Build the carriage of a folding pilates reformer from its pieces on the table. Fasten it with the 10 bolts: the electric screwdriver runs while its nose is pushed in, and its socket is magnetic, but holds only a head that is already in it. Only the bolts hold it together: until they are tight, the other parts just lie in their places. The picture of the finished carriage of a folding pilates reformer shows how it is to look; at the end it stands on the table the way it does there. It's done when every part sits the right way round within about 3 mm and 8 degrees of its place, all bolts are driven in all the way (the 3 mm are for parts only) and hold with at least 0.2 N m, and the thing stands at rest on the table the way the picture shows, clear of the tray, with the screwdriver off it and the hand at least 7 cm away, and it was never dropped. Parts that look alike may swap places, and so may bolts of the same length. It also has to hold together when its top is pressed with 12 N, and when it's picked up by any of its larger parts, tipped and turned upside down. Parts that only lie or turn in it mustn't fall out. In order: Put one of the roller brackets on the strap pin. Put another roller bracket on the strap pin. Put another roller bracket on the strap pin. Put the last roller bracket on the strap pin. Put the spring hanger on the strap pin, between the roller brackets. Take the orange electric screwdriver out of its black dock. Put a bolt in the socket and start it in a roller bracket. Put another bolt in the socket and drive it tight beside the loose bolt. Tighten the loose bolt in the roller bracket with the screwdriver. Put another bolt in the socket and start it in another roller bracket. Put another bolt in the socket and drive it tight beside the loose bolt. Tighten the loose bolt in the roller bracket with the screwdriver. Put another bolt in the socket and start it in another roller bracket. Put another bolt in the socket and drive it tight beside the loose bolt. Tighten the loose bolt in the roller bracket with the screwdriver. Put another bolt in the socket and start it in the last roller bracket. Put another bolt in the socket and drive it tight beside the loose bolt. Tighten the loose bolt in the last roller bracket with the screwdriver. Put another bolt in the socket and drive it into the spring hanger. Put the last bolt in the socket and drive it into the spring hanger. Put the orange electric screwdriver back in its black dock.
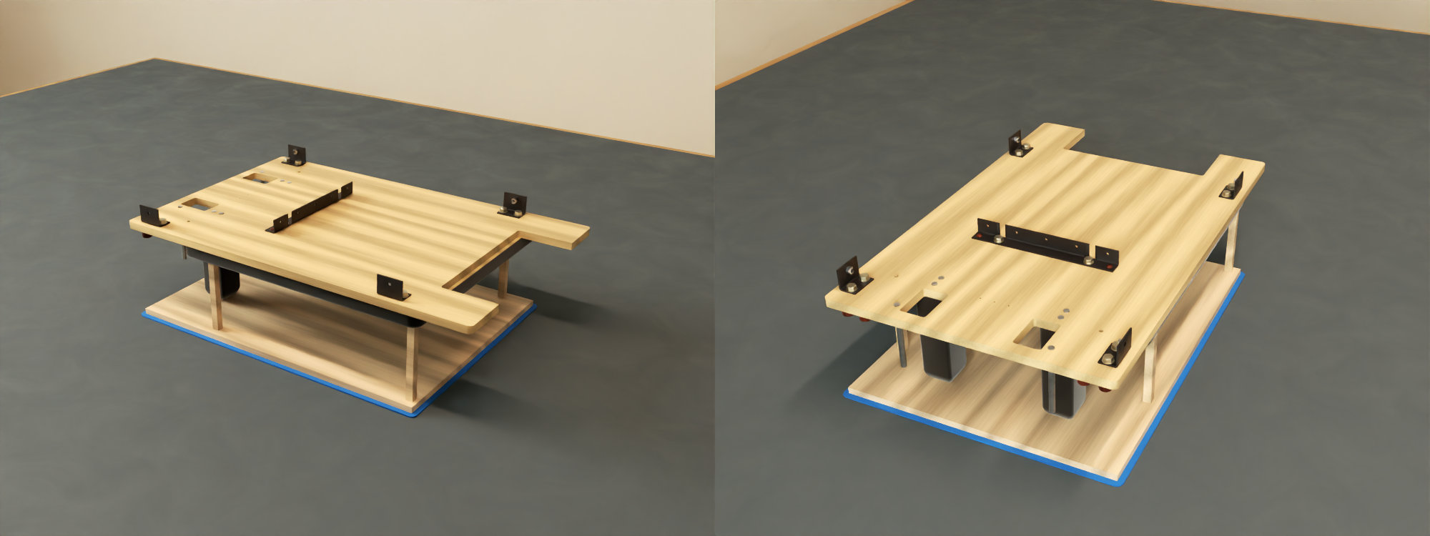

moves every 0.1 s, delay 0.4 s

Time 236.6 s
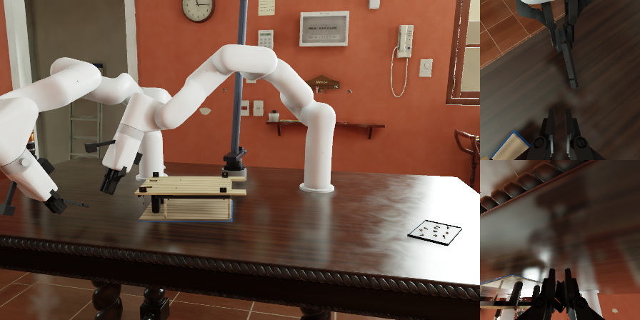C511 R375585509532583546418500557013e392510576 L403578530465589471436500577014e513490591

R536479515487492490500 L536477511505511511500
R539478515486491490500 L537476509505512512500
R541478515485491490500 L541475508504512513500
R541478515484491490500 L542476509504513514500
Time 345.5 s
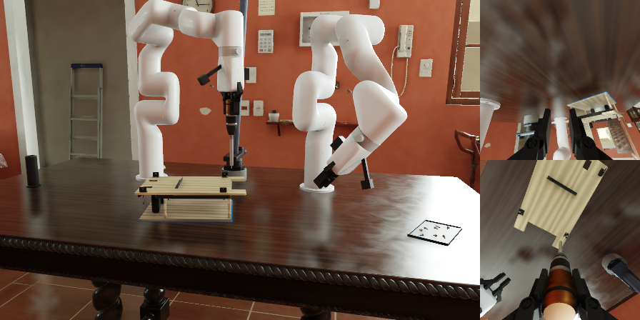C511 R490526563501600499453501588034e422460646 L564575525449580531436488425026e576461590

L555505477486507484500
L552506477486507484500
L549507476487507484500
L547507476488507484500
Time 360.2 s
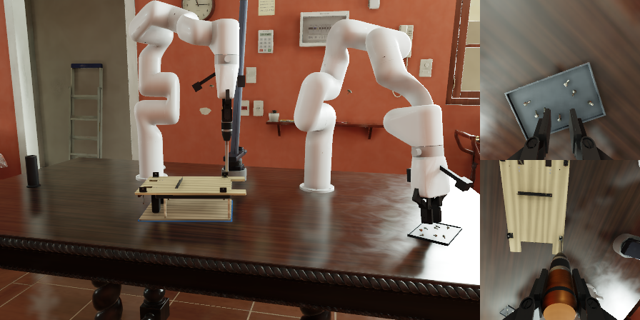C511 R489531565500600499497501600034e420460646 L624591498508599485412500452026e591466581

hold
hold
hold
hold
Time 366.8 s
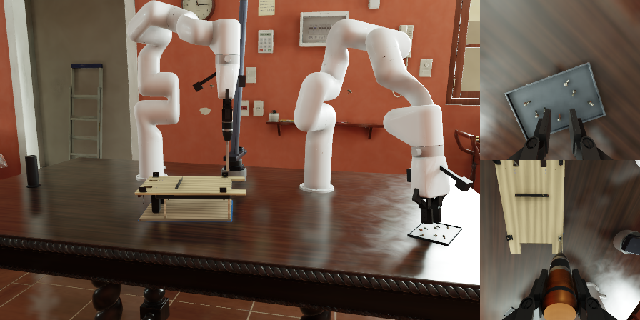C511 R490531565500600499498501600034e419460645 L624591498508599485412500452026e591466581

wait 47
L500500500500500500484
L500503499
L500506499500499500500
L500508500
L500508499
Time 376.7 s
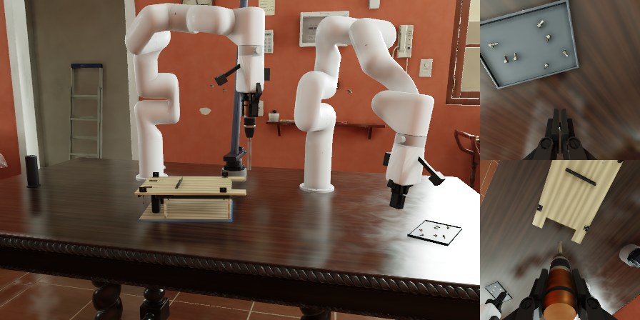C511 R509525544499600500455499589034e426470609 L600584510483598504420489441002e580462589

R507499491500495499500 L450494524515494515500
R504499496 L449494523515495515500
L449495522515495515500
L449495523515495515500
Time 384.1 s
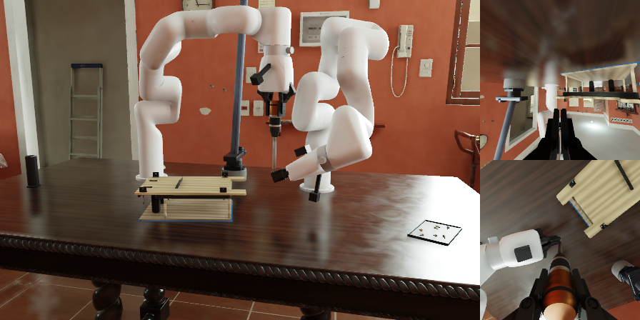C511 R525525548499600499425500566034e436477603 L527575544425543550445500417002e582465580

hold
hold
hold
hold
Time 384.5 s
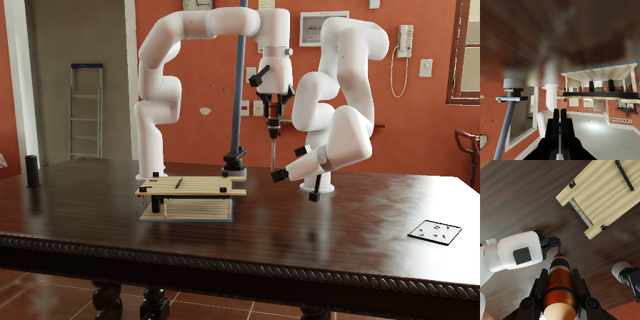C511 R524526548499600499425500566034e435476603 L527574544425543550445500417002e582465580

R500500500
hold
R500501500
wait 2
L500500500
hold
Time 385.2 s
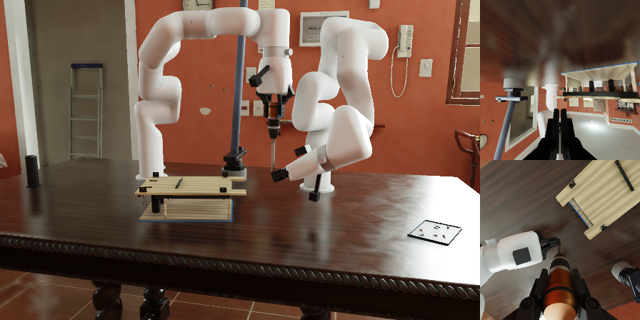C511 R524527548499600499425500566034e435476603 L527574544425543550445500417002e582465580

hold
R500500499
hold
hold
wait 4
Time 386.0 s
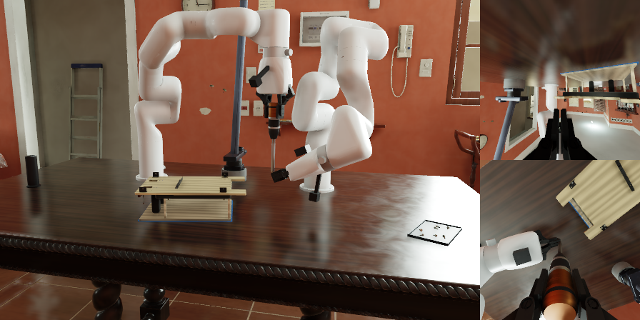C511 R524527548499600500425500566034e435476603 L527575544425543550445500417002e582465580

Re505495511
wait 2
R500498500
R500498500500498500500
R500499500500493500500
R500499500500487500500
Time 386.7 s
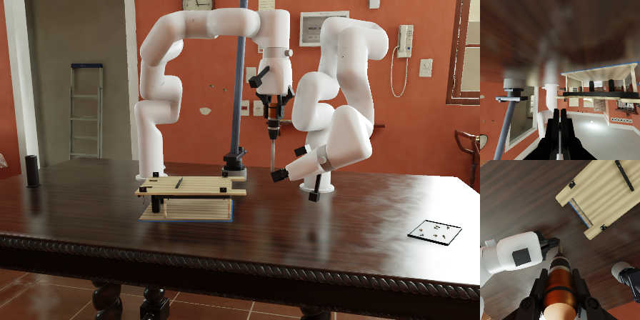C511 R524527548499600500425500566034e436475606 L527574544425543550445500417002e582465580

R501500499500485500500
R501501499500488500500
R501501500500500499500
R501501501499511499500
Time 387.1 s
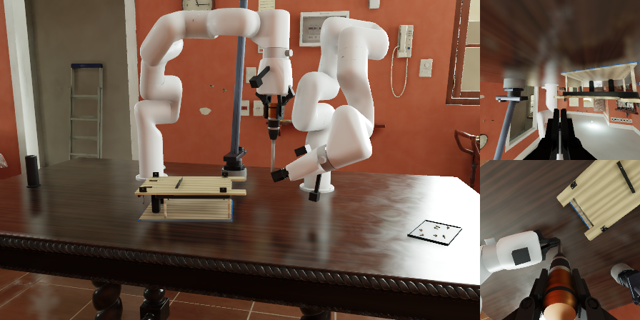C511 R524527548499600499421500561034e436475606 L527574544425543550445500417002e582465580

R501500502499517500500
R500500502500518500500
R498500501500518499500
R498500500500517499500
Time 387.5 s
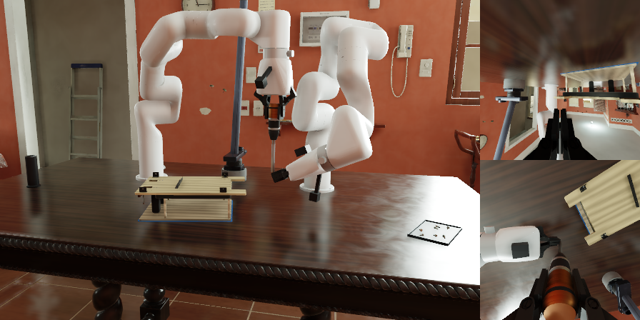C511 R524528547499600500416500554034e436476605 L527575544425543550445500417002e582465580

R499500500500516500500
R499500499501511500500
R499500498500499500500
R500499498500488500500
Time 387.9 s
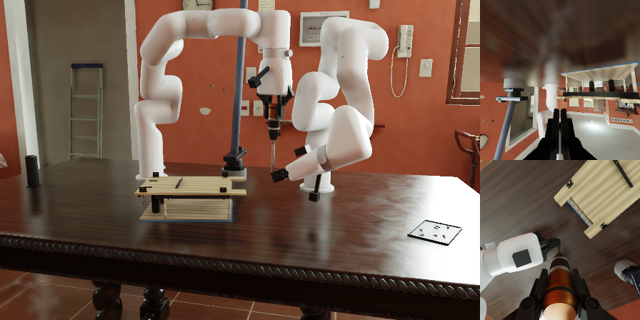C511 R524528548500600499432500574034e436474607 L527575544425543550445500417002e582465580

R501499499500482500500
R502499499500482500500
R502500500499481500500
R501500501499481500500
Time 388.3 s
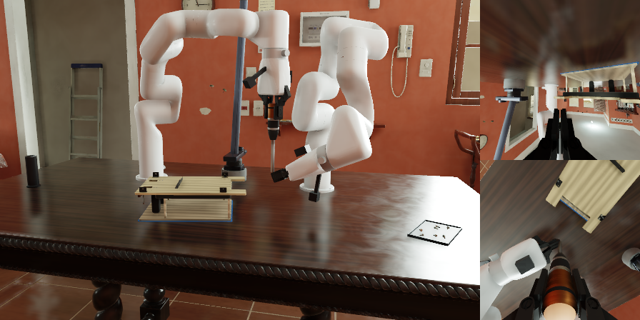C511 R524528548500600500438500578034e436475607 L527575544425543550445500417002e582465580

R500499501500482499500
R500499500500487499500
R500500500500500500500
R501500501500511500500
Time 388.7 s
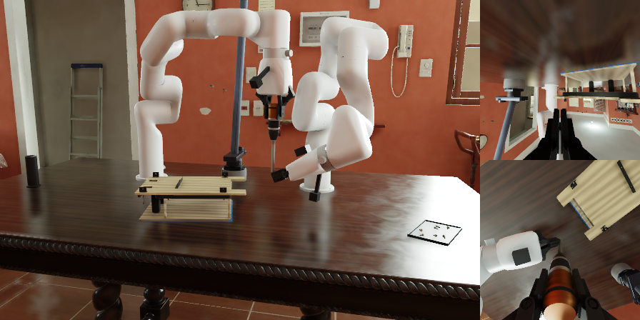C511 R524528548499600499419500559034e436475606 L527575544425543550445500417002e582465580

R500500500500518500500
R500499500500517500500
hold
R500500500500503499500
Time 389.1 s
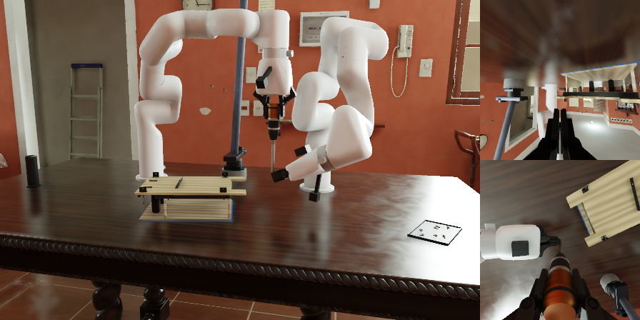C511 R524528548499600499414500551034e436475606 L527575544425543550445500417002e582465580

hold
hold
R500499500500500500500
hold
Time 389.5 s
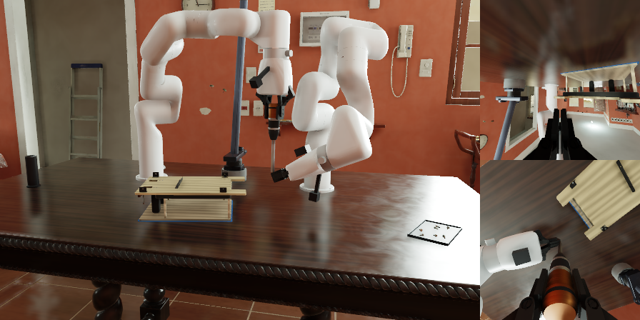C511 R524528548499600499424500565034e437475606 L527575544425543550445500417002e582465580

hold
Re508496512
hold
hold
L500500500500500500514
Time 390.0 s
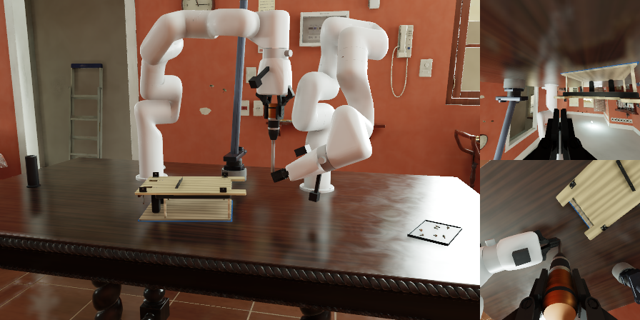C511 R524528548499600499425500566034e436475607 L527575544425543550445500417002e582465580

hold
L500500500500500500510
hold
hold
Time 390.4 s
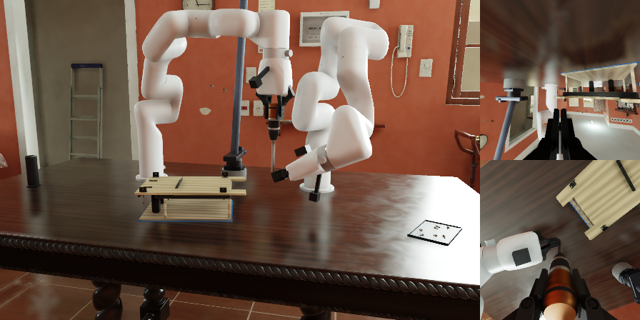C511 R524528548499600499425500566034e438474610 L527575544425543550445500417002e582465580

hold
R500499500
hold
hold
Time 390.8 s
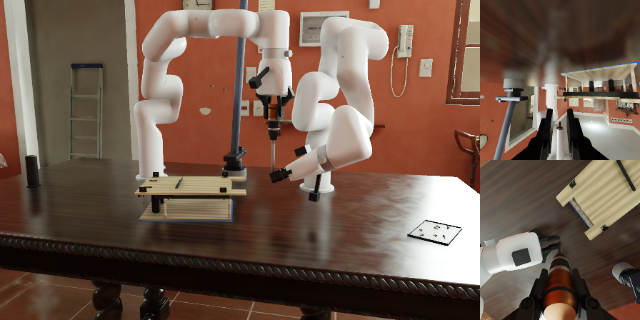C511 R524528548500600499425500566034e438474610 L527574544425543550445500417013e582465580

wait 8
R500498500 L501500500
R500492500 L506497496
R498485498500501500500 L512494492500500500512
R492485494500503500500 L518492488498501500500
R484492488500506500500 L521494488495502500500
R474499480500509500500 L527497485489504499500
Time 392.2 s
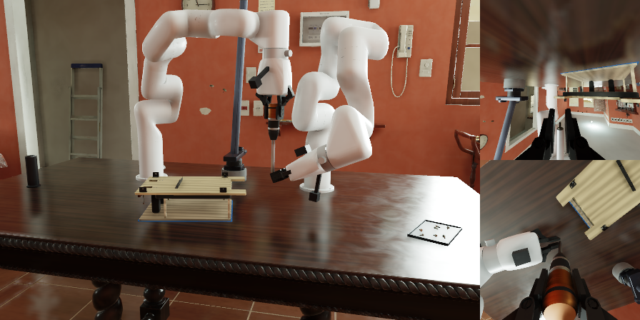C511 R524527548500600499425500566034e438474610 L528574544425543550445500417014e582465580

R467502474500512500500 L533502485484506499500
R462503470500514500500 L541504483479508498500
R462502469500514500500 L548506482476510497500
R462501469500514500500 L553506480474513496500
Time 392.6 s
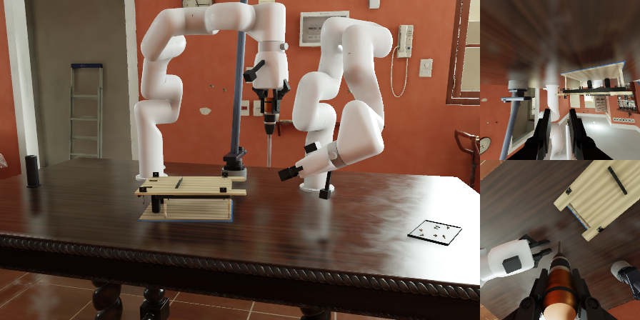C511 R518523543500600499430500571034e436473610 L537572539426547548443494418026e583464581

R463503471500513500500 L554507481475514496500
R468504476500511500500 L554505480475515495500
R475503481500509500500 L553504480476515494500
R482506486500507501500 L552503480477516493500
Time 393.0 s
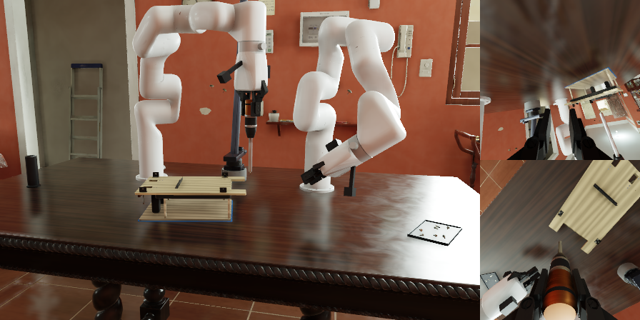C511 R502524531500600499446500584034e431471609 L555574531434563540432471433026e582463585

R488512490500505501500 L552504480477517493500
R495514496 L551504481478518492500
R498509498 L552505481479518491500
R500503500 L551505480480518490500e510502502
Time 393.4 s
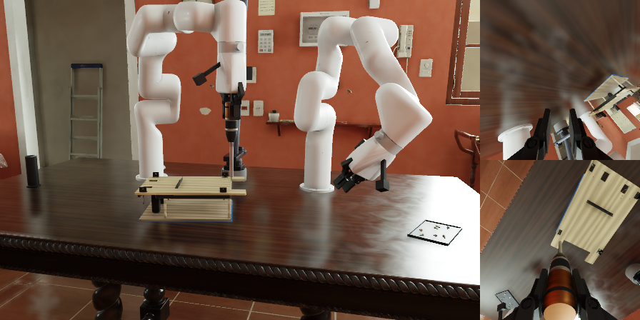C511 R491526522499600499458500591034e428471608 L578576522446580528418457463026e583463586

L550506479481519490500
L549507478481520489500
L549508479482520488500
L549507481484520487500
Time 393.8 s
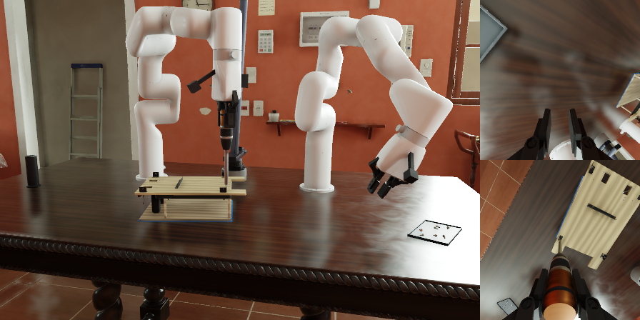C511 R490531521499600500460500591034e428471608 L599578514461591513408461499026e586463587

L548504480485519487500
L543506482487517488500
L536511486490513490500
L522515490493509493500
